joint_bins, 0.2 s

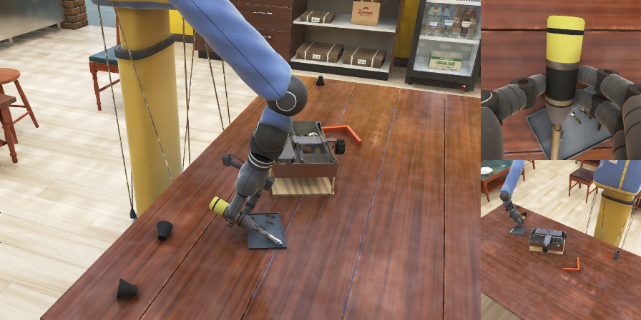R joints 77 65 -123 74 -64 13 15, 530 -728 62, -33 7 -94, 9 99 4, 31, tips 0 -27 177, 15 26 178, -15 26 178. Torso joints 929. Base. Camera 868 -1639 757, -30 82 -48, 94 34 1

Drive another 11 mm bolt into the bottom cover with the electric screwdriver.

130 126 126 136 124 109 137 27 128 128 128 128 128 128 128 128 128 128 128 128 128
